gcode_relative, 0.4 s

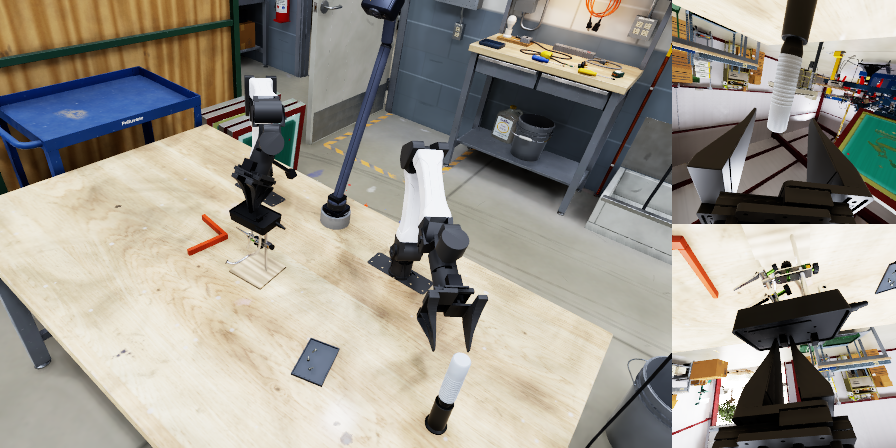R 342 -22 215, 56 5 -82, -10 100 0, 15. L 367 580 187, 72 64 -25, -66 75 0, 69. Camera 1019 725 921, -65 -46 -60, -63 77 9

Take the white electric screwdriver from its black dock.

T2 G91 G1 X12.7 Y9.4 Z9.3 A-0.6 B0.7 C0.0 S58.5
